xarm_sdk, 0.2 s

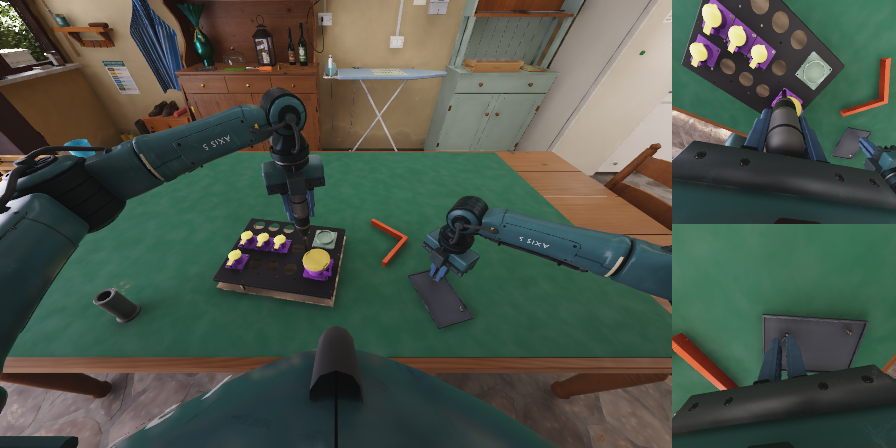R 444 -267 31, -1 -2 -100, -85 -53 2, 8. L 486 79 209, -3 -3 -100, 26 -96 2, 35. Base. Head 0 44. Camera 112 0 537, 72 0 -70, 0 -100 0
right.set_servo_cartesian([443.8, -266.6, 31.0, 178.8, -0.9, -57.8])
right.set_gripper_position(65)
left.set_servo_cartesian([486.5, 78.5, 208.8, 178.8, 2.1, 15.1])
left.set_gripper_position(272)
base.move(0.0, 0.0, 0.0)
head.move(0.0, 44.1)

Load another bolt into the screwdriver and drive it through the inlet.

right.set_servo_cartesian([443.9, -265.1, 31.1, 179.9, 0.3, -72.3])
right.set_gripper_position(71)
left.set_servo_cartesian([486.4, 78.5, 209.8, 178.8, 2.1, 15.1])
left.set_gripper_position(197)
base.move(0.0, -0.1, 0.0)
